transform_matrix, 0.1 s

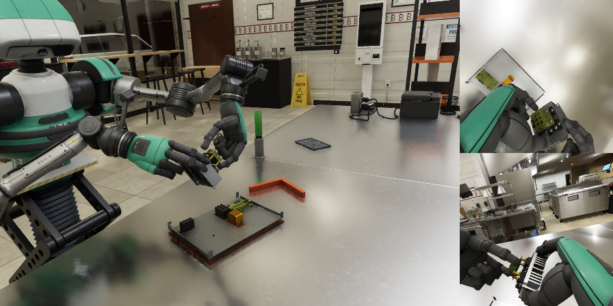R 606 7 235, 43 69 -59, 90 -37 22, 61, tips 15 10 124, 24 86 125, 6 86 125, -10 43 56, -22 42 51. L 627 55 241, -22 -86 -47, -35 -38 86, 29, tips 15 -17 124, 15 -77 125, 7 -44 74, -10 -41 66, -21 -39 59. Base. Camera 1040 -516 484, -52 79 -32, 85 53 -6
right matrix: 0.065 0.901 0.429 0.606 0.627 -0.371 0.685 0.007 0.777 0.224 -0.589 0.235; gripper: 0.061; thumb: 0.015 0.010 0.124; index: 0.024 0.086 0.125; middle: 0.006 0.086 0.125; ring: -0.010 0.043 0.056; little: -0.022 0.042 0.051
left matrix: 0.910 -0.352 -0.219 0.627 -0.353 -0.378 -0.856 0.055 0.218 0.856 -0.468 0.241; gripper: 0.029; thumb: 0.015 -0.017 0.124; index: 0.015 -0.077 0.125; middle: 0.007 -0.044 0.074; ring: -0.010 -0.041 0.066; little: -0.021 -0.039 0.059
base: 0.000 0.000 0.000

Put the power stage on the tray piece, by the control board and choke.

right matrix: 0.063 0.901 0.430 0.605 0.626 -0.371 0.686 0.007 0.777 0.226 -0.587 0.235; gripper: 0.047; thumb: 0.018 0.048 0.115; index: 0.022 0.067 0.124; middle: 0.006 0.067 0.121; little: -0.021 0.041 0.052
left matrix: 0.910 -0.352 -0.220 0.626 -0.353 -0.377 -0.856 0.054 0.219 0.856 -0.468 0.240; thumb: 0.015 -0.016 0.124
